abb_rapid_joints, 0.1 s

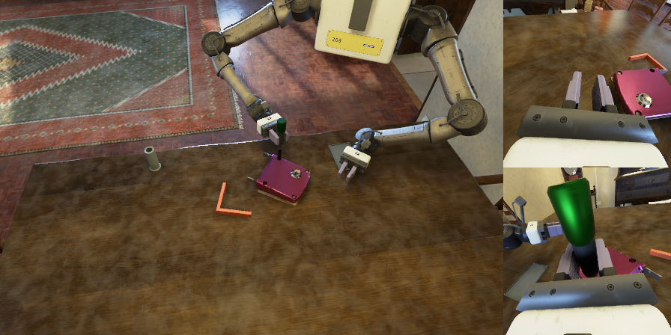R joints 50 58 -92 112 -97 -26 -26, 479 -153 181, 63 77 0, 77 -63 0, 29. L joints 71 33 -122 110 -31 -73 -60, 524 108 127, 95 -25 -21, -25 -97 0, 22. Torso joints 617. Base. Camera 1345 87 1095, -59 -24 -77, -37 93 -1
T_ROB_R: MoveAbsJ [49.8,57.7,-91.9,112.3,-97.0,-26.0,-25.7], vmax, fine, tool0;
T_ROB_R: g_MoveTo 29.0;
T_ROB_L: MoveAbsJ [70.5,33.4,-122.4,109.9,-31.0,-73.0,-59.9], vmax, fine, tool0;
T_ROB_L: g_MoveTo 21.6;
Set_torso [616.6];
Set_base [0.0,0.0,0.0];

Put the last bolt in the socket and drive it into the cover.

T_ROB_R: MoveAbsJ [49.6,57.6,-92.0,112.1,-97.3,-26.2,-25.9], vmax, fine, tool0;
T_ROB_R: g_MoveTo 17.7;
T_ROB_L: MoveAbsJ [70.6,33.4,-122.4,109.9,-31.0,-73.0,-60.0], vmax, fine, tool0;
